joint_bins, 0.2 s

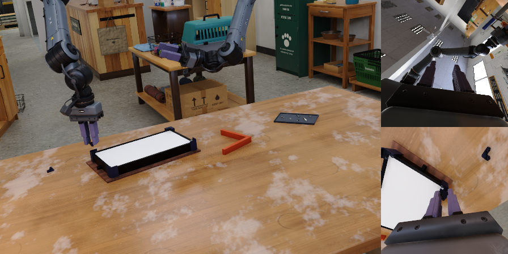R joints 16 36 -42 55 -47 -32 -84, 370 -387 81, -1 1 -100, -45 -90 0, 19. L joints -7 14 -51 59 -61 56 -16, 116 -84 292, 8 -93 36, 92 -6 -38, 42. Torso joints 725. Base. Camera 1741 -320 583, -92 18 -35, 22 97 -10

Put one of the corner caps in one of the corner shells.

130 124 125 118 133 132 122 43 128 128 128 128 128 128 128 114 128 128 128 128
